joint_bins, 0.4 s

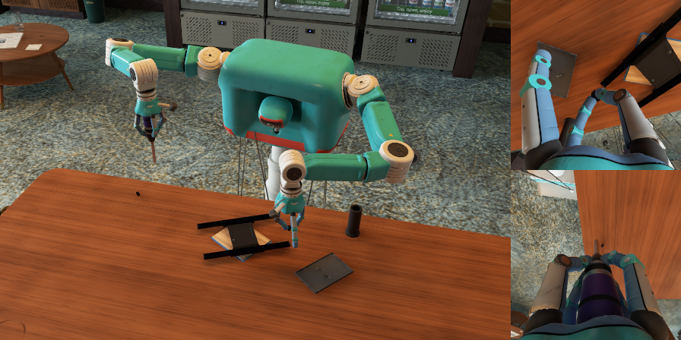R joints 66 86 -45 124 105 -99 95, 357 -338 262, -2 0 -100, 78 -62 -1, 23, tips 0 -15 122, 18 0 122, 0 21 122, -18 0 122. L joints 70 47 -60 97 -99 95 5, 478 189 139, -1 0 -100, 54 -84 -1, 3, tips 0 8 123, 79 0 120, 0 -9 124, -79 0 120. Torso joints 413. Base. Camera 1568 541 1156, -75 -32 -58, -39 92 1

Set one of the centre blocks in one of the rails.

128 128 128 128 128 128 128 15 128 128 128 128 128 128 128 128 127 128 128 128 130 121 128 123 126 129 158 0 128 128 128 128 128 128 128 128 128 128 128 128 128 128 128 128
